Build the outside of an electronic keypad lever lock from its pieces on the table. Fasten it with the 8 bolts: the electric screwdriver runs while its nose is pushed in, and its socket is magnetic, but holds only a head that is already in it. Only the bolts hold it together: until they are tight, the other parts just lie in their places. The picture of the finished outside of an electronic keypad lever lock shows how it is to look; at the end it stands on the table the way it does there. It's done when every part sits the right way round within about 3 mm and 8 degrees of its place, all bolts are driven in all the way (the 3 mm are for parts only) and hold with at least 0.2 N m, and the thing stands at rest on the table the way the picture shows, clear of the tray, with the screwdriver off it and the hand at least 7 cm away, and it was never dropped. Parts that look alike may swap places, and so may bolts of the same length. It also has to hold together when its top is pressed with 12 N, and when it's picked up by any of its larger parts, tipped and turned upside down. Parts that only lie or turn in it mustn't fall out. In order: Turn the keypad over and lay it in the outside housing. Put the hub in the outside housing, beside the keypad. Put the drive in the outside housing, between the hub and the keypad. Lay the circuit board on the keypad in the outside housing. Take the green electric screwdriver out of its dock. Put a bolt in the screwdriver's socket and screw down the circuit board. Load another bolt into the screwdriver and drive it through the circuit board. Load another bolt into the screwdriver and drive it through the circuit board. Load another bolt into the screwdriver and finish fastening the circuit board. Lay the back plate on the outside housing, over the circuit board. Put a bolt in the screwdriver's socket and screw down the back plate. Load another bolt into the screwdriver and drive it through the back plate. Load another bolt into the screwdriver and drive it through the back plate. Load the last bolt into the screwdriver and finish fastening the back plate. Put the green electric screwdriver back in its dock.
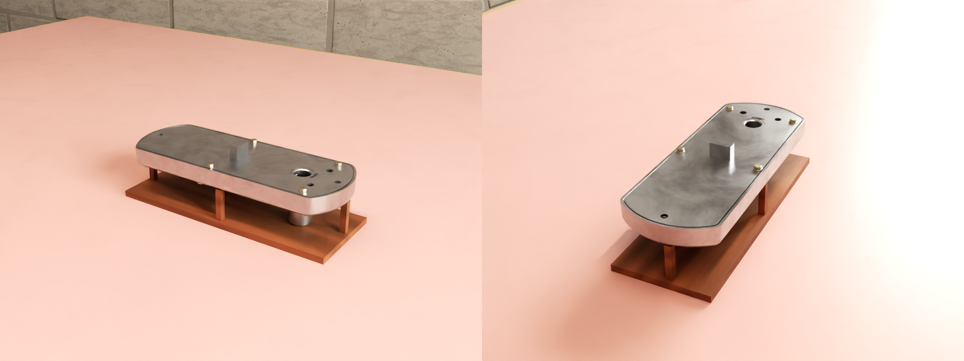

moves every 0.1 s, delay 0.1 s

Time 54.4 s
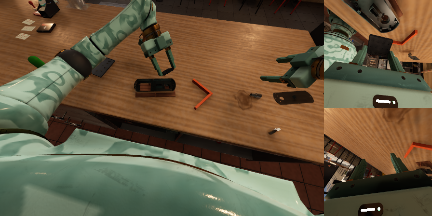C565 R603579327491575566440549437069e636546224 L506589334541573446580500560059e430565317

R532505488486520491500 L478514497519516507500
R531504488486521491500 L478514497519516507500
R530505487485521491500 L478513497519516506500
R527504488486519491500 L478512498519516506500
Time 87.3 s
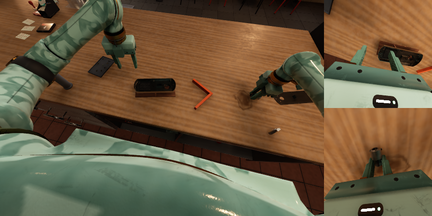C565 R621625325500600501479501402021e622565253 L460595347501600499600499503063e403563308

R498489499 L505498498500503498500
R496481499 L509497497499505496500
R494474498500499500500 L513495496498507495500
R491470497501497500500 L518494494498509493500
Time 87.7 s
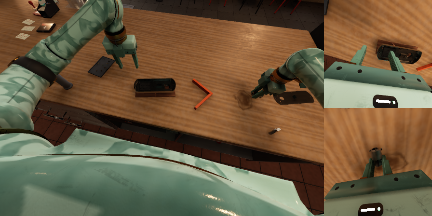C565 R620621325500600501478501402021e623563252 L463594346504600498600496498063e404564309

R487470498502494500500 L521494493498511492503
R483475497504490500500 L522494493497512491500
R479480497507485501500 L523493493497512491494
R475487496509480501500 L523493492497512491500
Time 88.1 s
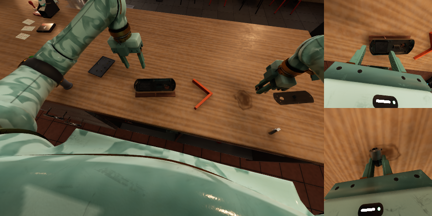C565 R615609324501600505488505401021e626559250 L472592343515599493597484482066e408566310

R473491496510477501500 L522493491497512491500
R472494496510476501500 L522493491497512491500
R471495497511476501500 L522493492498512491497
R470494497511476501500 L522494492497512491500
